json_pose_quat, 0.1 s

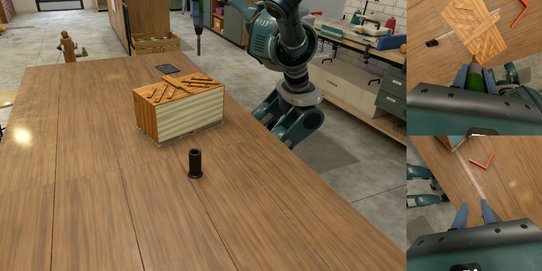R 414 -262 1106, 18 39 -90, 98 -7 17, 30. L 410 270 1171, 0 0 -100, -34 -94 0, 31. Base. Camera 506 1301 1373, -9 -84 -53, -99 11 0
{"right": {"position": [0.414, -0.262, 1.106], "rotation": [0.079, -0.703, -0.677, -0.204], "gripper": 0.030}, "left": {"position": [0.410, 0.270, 1.171], "rotation": [0.000, -0.985, 0.172, -0.002], "gripper": 0.031}, "base": [0.000, 0.000, 0.000]}

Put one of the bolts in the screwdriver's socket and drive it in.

{"right": {"position": [0.414, -0.263, 1.134]}, "left": {"position": [0.410, 0.270, 1.200], "rotation": [0.001, -0.985, 0.172, -0.001], "gripper": 0.001}}
